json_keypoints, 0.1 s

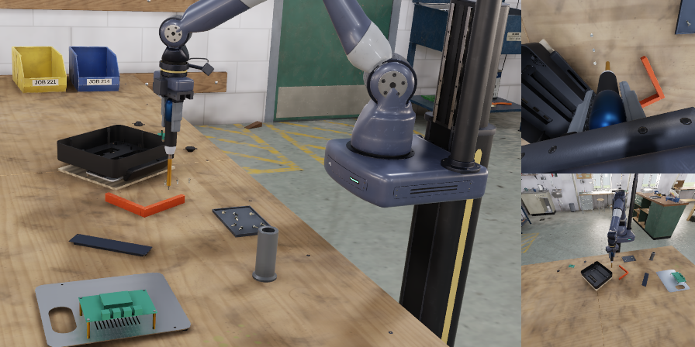R 518 -218 169, 2 0 -100, -25 97 0, 34. Base. Camera 1024 1420 664, -39 -86 -33, -92 39 8
{"arm": {"points": [516.0, -218.0, 289.4, 525.0, -243.9, 169.5, 511.5, -191.7, 169.4]}, "base": [0.0, 0.0, 0.000]}

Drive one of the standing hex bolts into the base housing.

{"arm": {"points": [516.9, -218.2, 289.2, 521.6, -227.7, 169.3, 516.6, -208.1, 169.2]}, "base": [0.0, 0.1, 0.000]}
